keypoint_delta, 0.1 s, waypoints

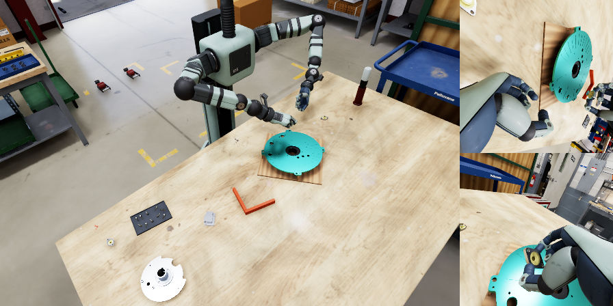R 209 856 988, 42 84 36, 85 -21 -49, 13, tips 14 21 91, 15 56 92, 6 37 55, -9 36 48. L 273 868 1142, -71 -13 -69, -19 -91 36, 11, tips 15 -23 91, 14 -56 92, 5 -36 62, -9 -34 55. Base. Camera 983, -5 72 69, 100 7 0

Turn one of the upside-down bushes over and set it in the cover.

R491502495476519463455527475t500503499i500495499m500500500r500500500 L514488509495530497503539500t500500500i500500500m500500500r500500500
